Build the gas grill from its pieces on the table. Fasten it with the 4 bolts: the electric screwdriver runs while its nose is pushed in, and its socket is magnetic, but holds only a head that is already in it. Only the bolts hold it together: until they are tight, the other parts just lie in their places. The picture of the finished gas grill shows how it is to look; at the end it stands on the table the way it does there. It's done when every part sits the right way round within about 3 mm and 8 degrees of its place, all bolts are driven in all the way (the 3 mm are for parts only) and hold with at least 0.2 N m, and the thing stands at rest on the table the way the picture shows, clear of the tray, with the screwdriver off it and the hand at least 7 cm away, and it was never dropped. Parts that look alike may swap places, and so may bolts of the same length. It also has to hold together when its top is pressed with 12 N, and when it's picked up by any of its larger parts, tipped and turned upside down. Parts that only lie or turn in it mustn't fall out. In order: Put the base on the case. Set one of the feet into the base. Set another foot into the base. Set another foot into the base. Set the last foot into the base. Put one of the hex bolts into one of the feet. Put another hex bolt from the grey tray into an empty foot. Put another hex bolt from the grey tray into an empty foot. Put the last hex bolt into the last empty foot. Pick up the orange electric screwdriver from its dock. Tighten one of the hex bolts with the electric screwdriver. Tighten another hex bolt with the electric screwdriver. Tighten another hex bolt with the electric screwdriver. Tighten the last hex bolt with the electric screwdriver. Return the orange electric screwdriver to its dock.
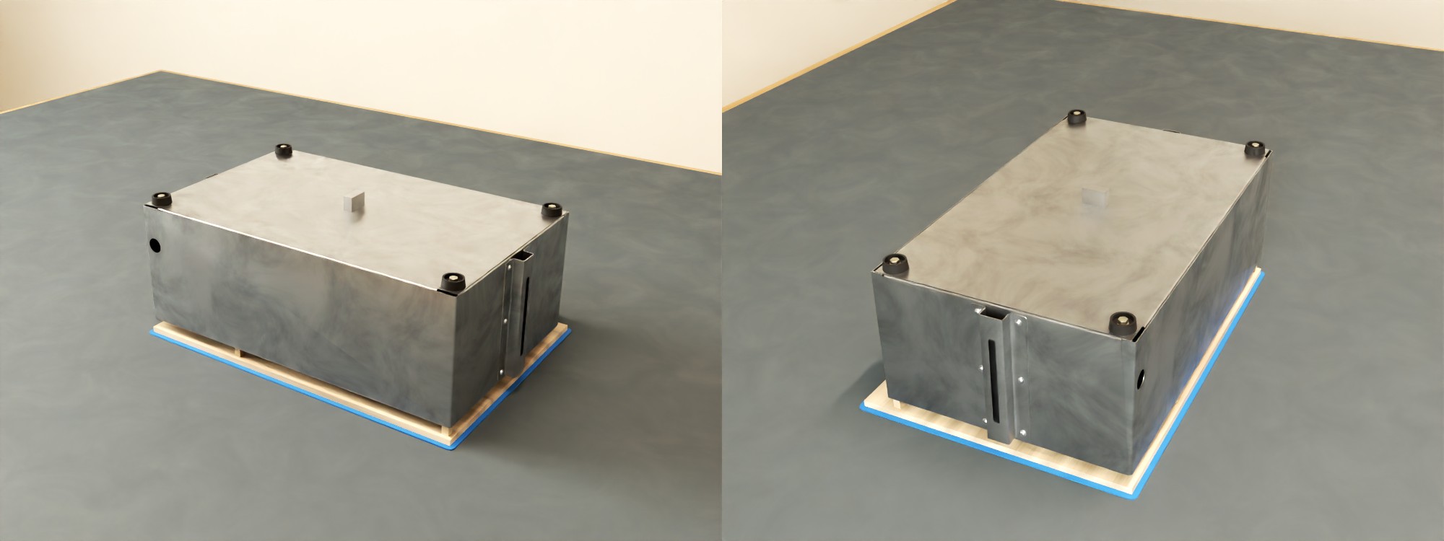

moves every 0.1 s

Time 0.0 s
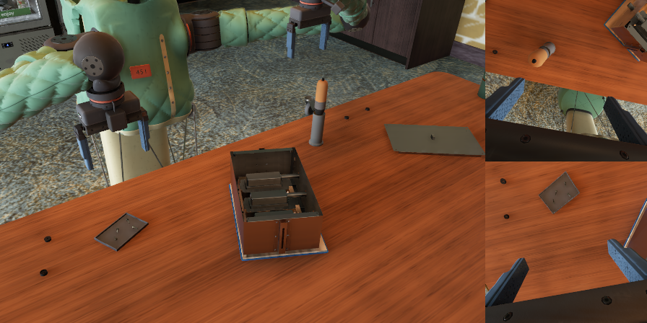C534 R437626443500600501580500560110e322625451 L543613557501600500418501443110e595614659

R499499501 L499499501
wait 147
L503499501
L508499502500501500500
L518502504500503500460e499499512
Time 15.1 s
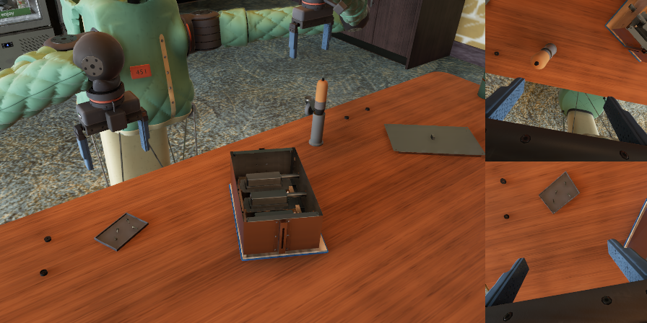C534 R437626443500600501580500560110e322625451 L545613557501600500417501444110e595614660

L530506504500505500460e498494523
L540512505500506500460e497493529
L544518506499507500460
L546522506499508500500
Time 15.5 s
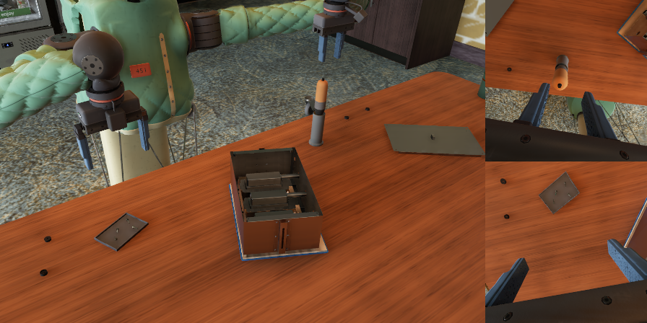C534 R437626443500600501580500560110e322624451 L563620560501600499412500453045e594613672

L546523504500508499500
L545521503500508499500e498510513
L545521504500508499500
L544521506500507499500
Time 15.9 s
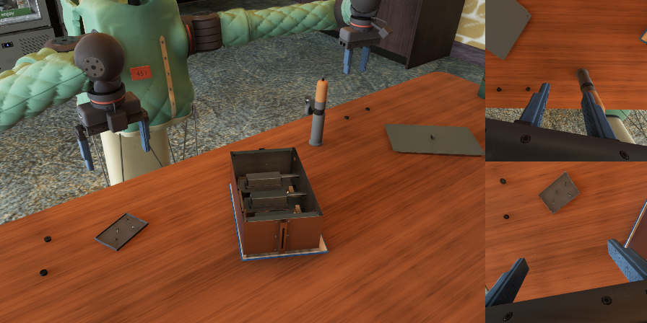C534 R437626443499600501580500560110e323626451 L582630562501600500407500463045e593618680

L543521506499507499500
L544523507499508499500
L546524507500508500500e499507506
L546524505500507500500
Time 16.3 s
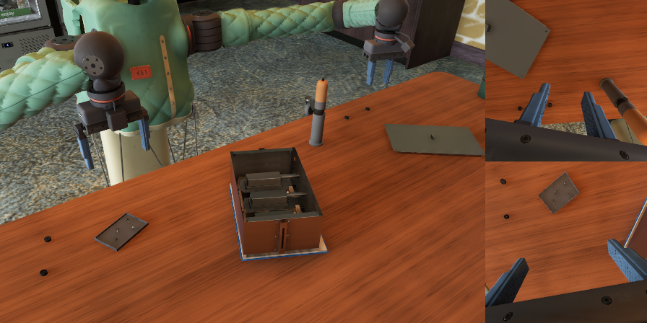C534 R437626443500600501580500560110e323625451 L602641565500600499404500474045e591622686

R499499500 L544523504500507499500
L543523503500508499500
L543523504500508499500
L543524505499508499500
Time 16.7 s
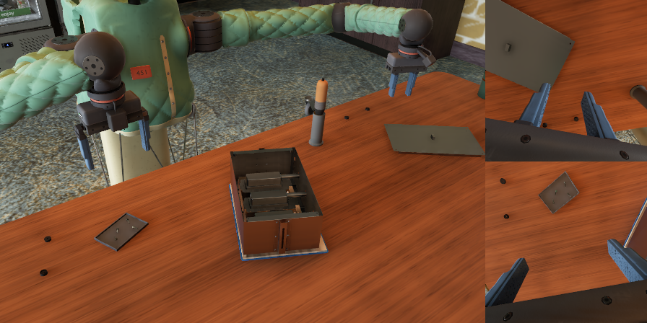C534 R437626443499600501580500560110e323625451 L621652567500600499401500485045e591625687

L543525505499508499500e502504493
L543525504500507499500
L542525503500507499500
L541525503500508499500
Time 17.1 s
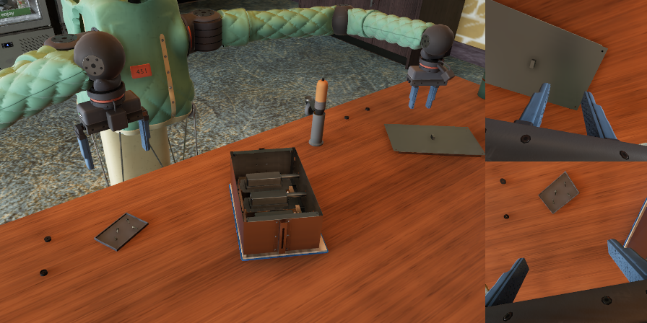C534 R437626443500600501580500560110e322624451 L640663570500600499400500496045e592627685

L542526504500508499500
L537525504499507499500
L529526504499506499500
L518520502500504499500
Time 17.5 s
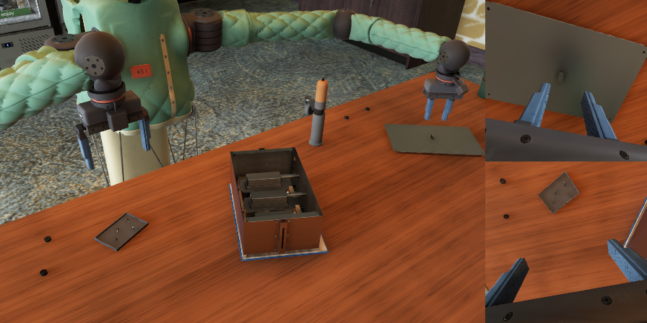C534 R437626443499600501580500560110e322624451 L655675572500600498400500506045e593630682

L508515500
L501507499
L499502500
hold
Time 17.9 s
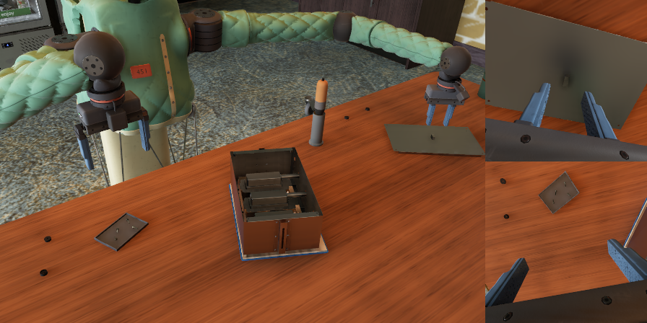C534 R437626443500600501580500560110e322624451 L656679572500600499400500507045e593631681

hold
hold
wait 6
L499500501500501500484e501499493
Re505502498 L499506501
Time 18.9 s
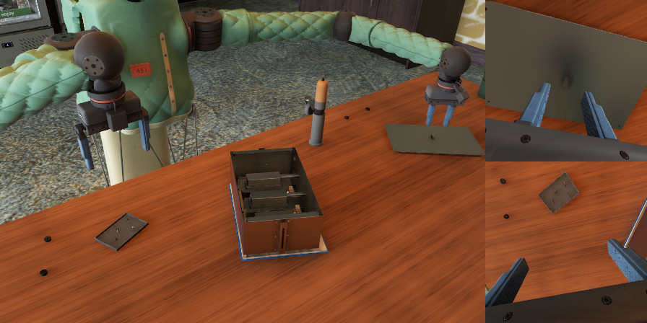C534 R437625443500600501580500560110e322624451 L656679572500600499400500508041e593631681

L499513500
L498522500
L498521500
L499517501499500500500
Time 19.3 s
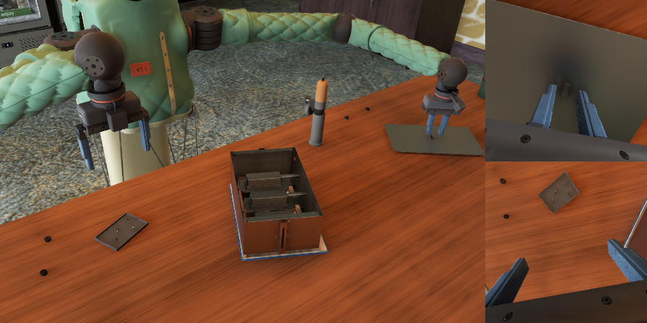C534 R437626443499600501580500560110e322625451 L656689572500600499400500508029e593633681

L499511501
L498505500
L498502500
hold
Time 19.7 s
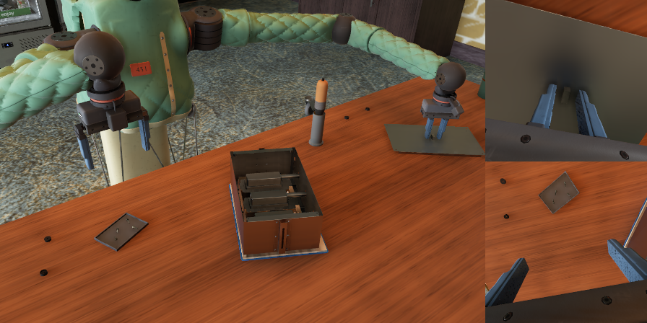C534 R437626443500600501580500560110e322624451 L656692572500600498400500508029e593634681

hold
L499498500500500500472
hold
hold
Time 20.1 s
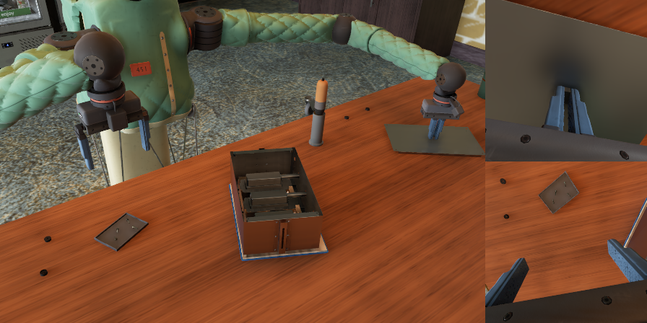C534 R437626443499600501580500560110e322624451 L656692572500600498400500508008e593634681

hold
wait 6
R498497500 L499496501
R498493500e505496499 L499492500e501496492
R499487501e505490499 L499485500e502490492
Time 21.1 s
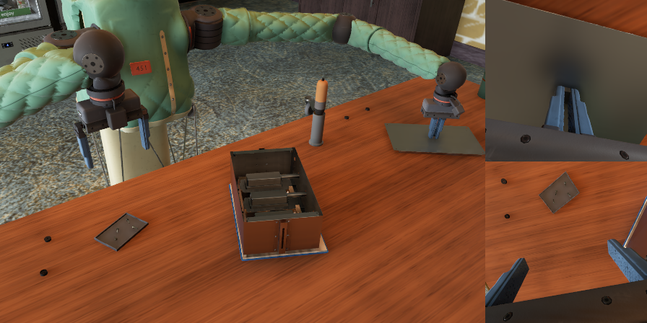C534 R437625443499600501580500560110e322624451 L656691572500600498400500508008e592633681

R499482501e504483499 L498478500e502484492
R497478500e505481498 L498473501e501482493
R498470500e505473498 L499467500e501473491
R498469501e505472498 L499467501e501471491
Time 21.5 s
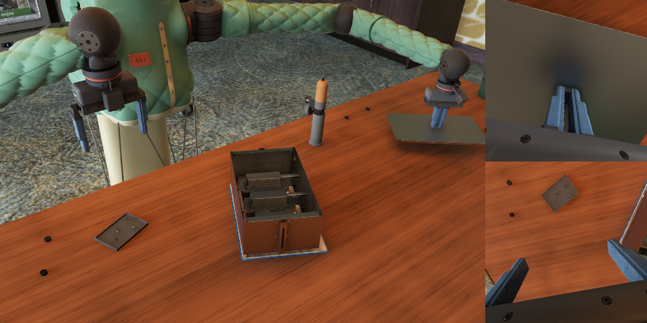C534 R437614443500600501580500560110e322614451 L656679572500600498400500508008e593624681

R499467501e506470498 L499465500e501469491
R499464501e506467498 L499462500e501467491
R499463500e505465498 L498460500e501465491
R498463500e505465498 L498461500e501465491
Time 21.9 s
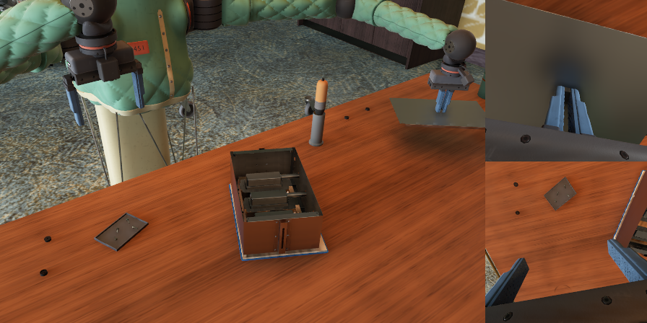C534 R437599443500600501580500560110e322599451 L656665572500600498400500508008e593609682

R498464501e505466497 L499462500e501466490
R498464501e505467497 L499462500e501467490
R498468500e506471496 L498466501e501470491
R498472500e506475496 L498470500e501474491
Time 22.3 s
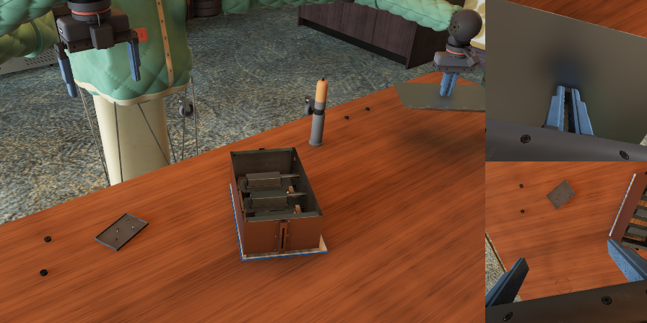C534 R437585443499600501580500560110e322585452 L656650572500600498400500508008e593595682

R499477500e505478496 L499475500e501478490
R499482500e505483496 L499480500e501483490
R498487500 L499485501
R498493501 L498491501
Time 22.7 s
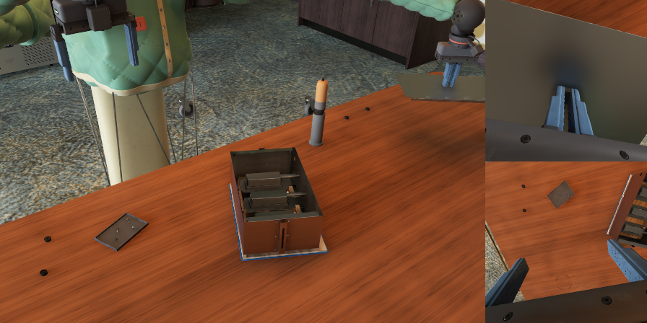C534 R437578443500600501580500560110e322577451 L656644572500600498400500508008e593587682

hold
hold
hold
hold
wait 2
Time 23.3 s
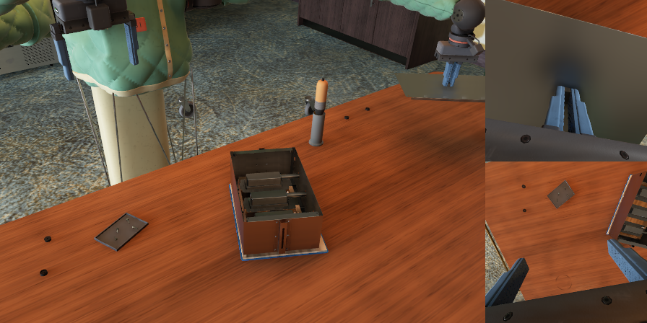C534 R437578443500600501580500560110e322577451 L656644572500600498400500508008e593587682

hold
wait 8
R499499500500501500500 L497497499
R502501501500504499500e505498499 L492498495500502500500
R506503501500509498500e504493499 L485499489500505500500e503502488
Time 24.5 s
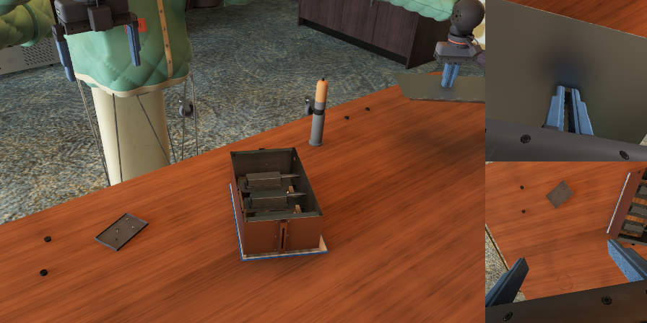C534 R439579443500600501583499556110e322576452 L654644570500600498400500510008e593588681

R512505501501517496500e503486500 L474500482500507499500
R518508501501523495500e505482500 L465499475500510499500
R520512501502527495500 L458501471500512500500
R524511501502529494500 L455499469500512501500
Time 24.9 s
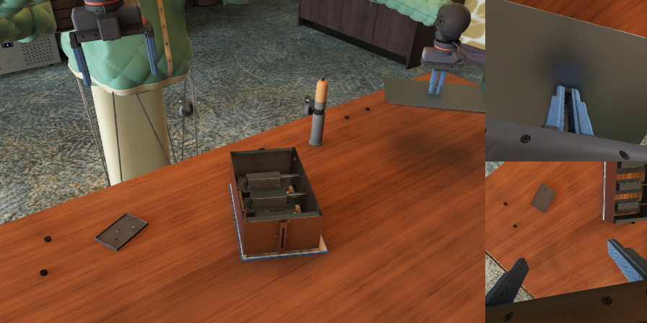C534 R448583443507600502597493524110e323571452 L640645560500600498403501525008e593588678

R526513501503531493500e516504495 L454502470500512501500e504501477
R526512502504530493500 L456503471500513500500
R526512504505531494500 L455500470500513500500
R524511504505530494500 L456498470500512500500e504500470
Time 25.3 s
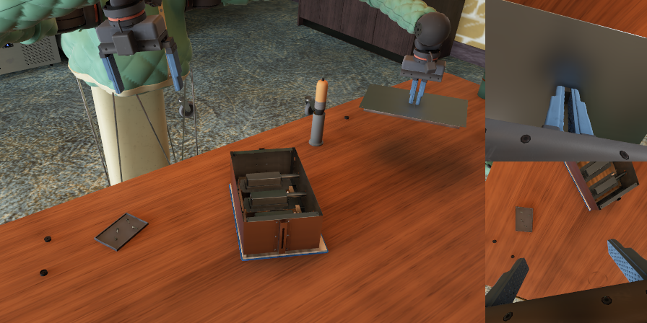C534 R460588443515599503597486479110e328573450 L622647546500600498409500542008e595588671

R525511503506530494500 L455499469500513500500
R525511503506530494500 L455500470500513500500
R525511503507529494500 L456502471500512500500e502502467
R526511503508530494500e519514495 L456502469499513500500
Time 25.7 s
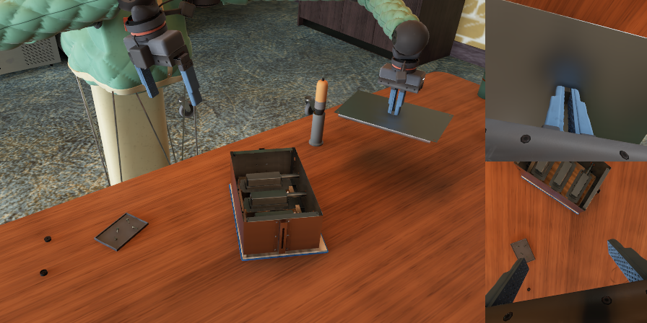C534 R472593443524597504576484438110e333574449 L603648533500600499419501559008e596588661

R525511502508530494500 L456501470499513500500e501501463
R525512502509529494500e520515495 L456502471500513500500
R526509502510529494500 L456497470500513500500e499498459
R525514501510528494500 L455503471500512500500
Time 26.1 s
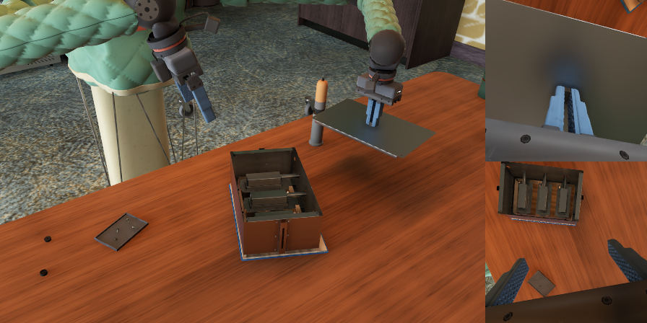C534 R483599442533594505542491410110e339579447 L586650520499600498432501573008e596588648

R524509501510526494500 L456501470500512500500
R520509503509523495500 L455503470500513500500e495504455
R513504503506516497500e513507498 L454501470500513500500
R507500503504509498500 L453500470500513500500e492502454
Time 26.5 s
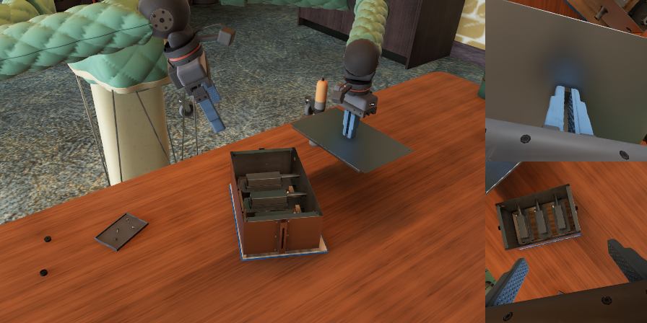C534 R490603443539592505514500401110e343580446 L567652507499600499447501585008e595589632

R502502502502504499500e509509499 L454500472500513500500
L454495471499513500500e490498455
L452502473500512500500
L452499470500512500500
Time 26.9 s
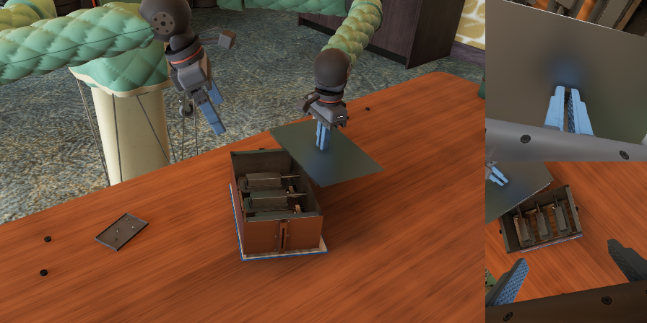C534 R491603443540592505511501401110e344582446 L548653494499600499464500593008e592589615

L454503470500513500500e483505451
L458504470499513500500
L462502472499512500500
L468503477500510500500e483506462
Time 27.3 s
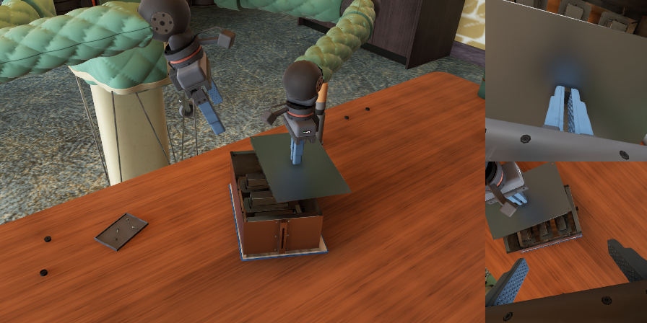C534 R490603442540591505512501401110e343581446 L531655482499600499481500598008e585591597

L478500484500507500500
L486499491499504500500
L494497497
hold
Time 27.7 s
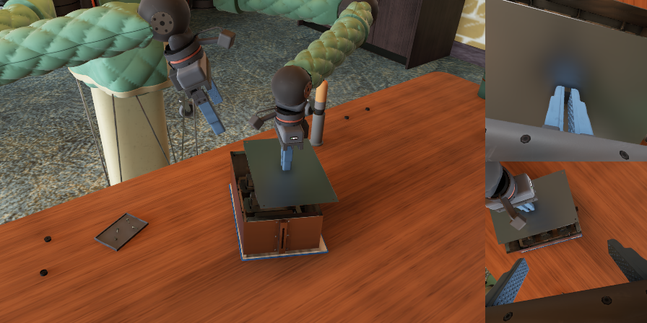C534 R490603442540591506512501401110e344582446 L526656478499600499486501599008e582591590

R500498502
hold
hold
hold
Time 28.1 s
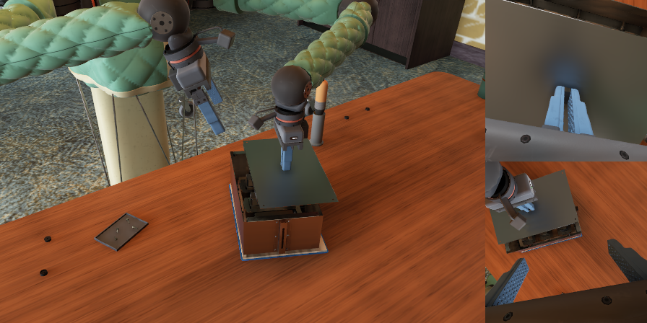C534 R490603442540591505512501401110e344582446 L526656478499600499486501599008e582591590

hold
hold
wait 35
L497499501
L492501500500501499500
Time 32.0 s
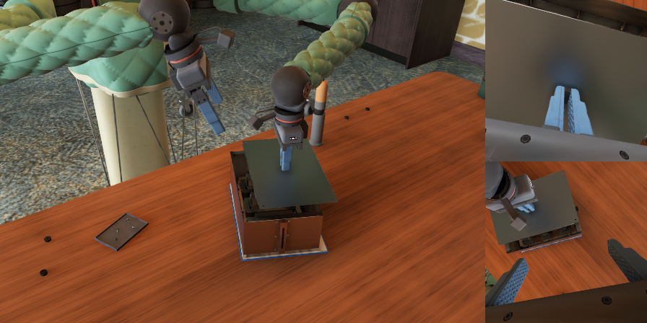C534 R490603442540591505512501401110e344582446 L526656478499600499486501599008e582591590

L486503499501501497500
L482504498501500496500
L483505499500500496500
L488507500
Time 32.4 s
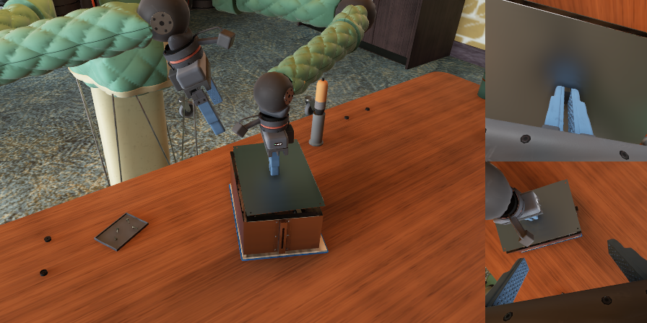C534 R490603442540591506512501401110e344582446 L519659476504600500487501599008e579591584

L496506501
L499506502500500500500e496505494
L499503502
L497500501
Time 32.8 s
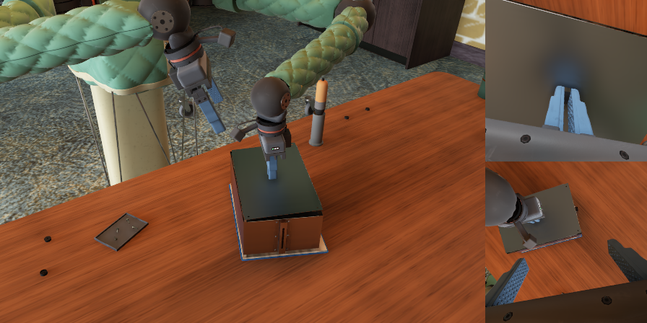C534 R491602442540591505512501401110e344581446 L518662476505600500487501599008e579592583

L497499500
L498497500
hold
L498499501499501502500
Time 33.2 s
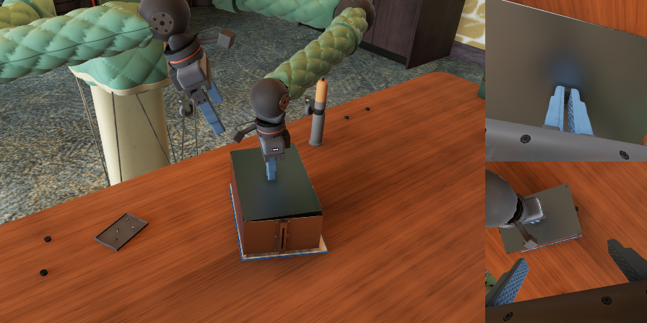C534 R490603442540591505512501401110e343581446 L518662476505600500487501599008e578592583

L499500501499501504500
L499500501499500504500
L499499501500500503500
L500499501500500503500
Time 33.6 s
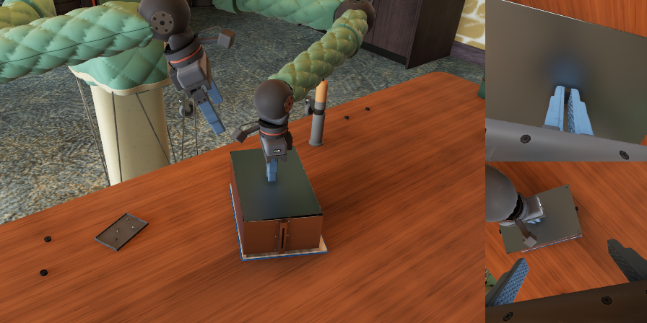C534 R490603442540591505512501401110e343581446 L518663476501600499487501599008e579594584

L500499501
L500499502
hold
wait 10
L501498501
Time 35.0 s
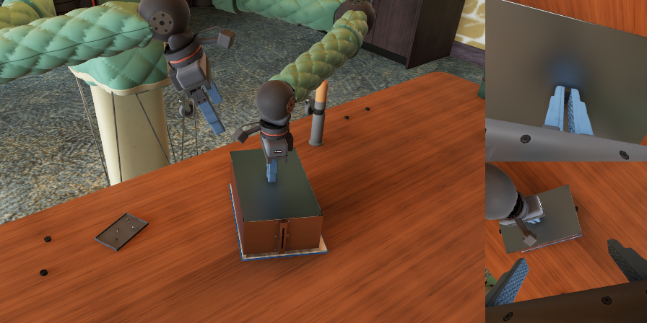C534 R490603442540591505512501401110e343581446 L518664476499600499487501599008e579595585

hold
L501499500
hold
hold
L500498501
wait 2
